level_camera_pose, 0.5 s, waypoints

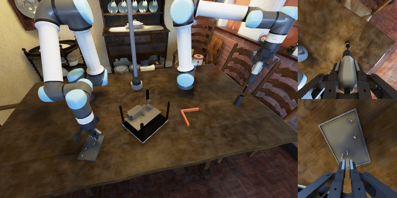R -299 634 420, 0 100 1, -90 0 43, 9. L 651 379 728, 0 100 0, 66 0 -75, 32. Camera 1446, 0 66 76, 100 0 0
R425658355500600501410500543009 L663595432500600500566500425032

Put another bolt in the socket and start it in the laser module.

R424664353501600503410500543009 L663594432500600500566500425023
